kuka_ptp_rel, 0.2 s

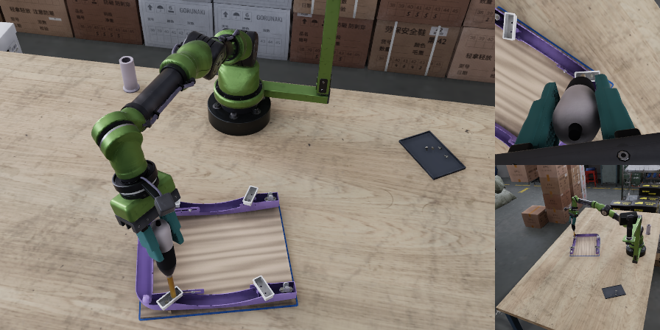R joints 1 55 -18 30 -4 110 75, 603 -6 218, 14 27 -95, 87 -50 -1, 36. Camera 1114 230 961, -69 -13 -71, -18 98 0

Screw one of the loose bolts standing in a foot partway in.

PTP_REL {A1 0.10, A2 0.70, A3 -0.04, A4 -1.32, A5 -0.20, A6 0.71, A7 0.03}
GRIP(0.2)
